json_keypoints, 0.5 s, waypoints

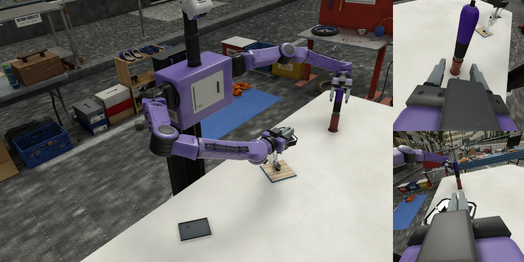R 516 70 982, 0 100 -7, 100 0 0, 6. L 475 572 904, 36 -84 -41, -92 -40 0, 60. Base. Camera 1079 -856 1700, -65 52 -55, 67 74 -9
{"right": {"points": [515.4, -49.5, 990.7, 503.0, 70.2, 982.1, 528.8, 70.1, 982.0]}, "left": {"points": [431.3, 672.8, 952.9, 437.9, 556.3, 903.8, 511.6, 588.3, 903.7]}, "base": [0.0, 0.0, 0.000]}

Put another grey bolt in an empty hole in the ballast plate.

{"right": {"points": [515.1, -51.6, 991.8, 505.0, 68.0, 981.9, 525.0, 68.0, 981.8]}, "left": {"points": [431.7, 672.3, 954.0, 437.7, 556.2, 903.9, 511.5, 588.0, 903.6]}, "base": [0.0, 0.0, 0.001]}
